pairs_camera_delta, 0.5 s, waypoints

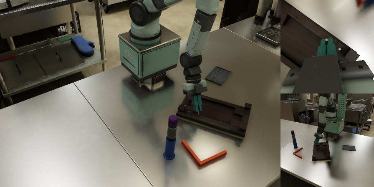R 258 66 1171, 17 96 20, -94 22 -24, 6. Camera 882, 0 -76 -65

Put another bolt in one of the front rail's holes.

position x=+1 y=+6 z=+6 rotation rx=+0.0 ry=+0.9 rz=+0.3 grip=-6
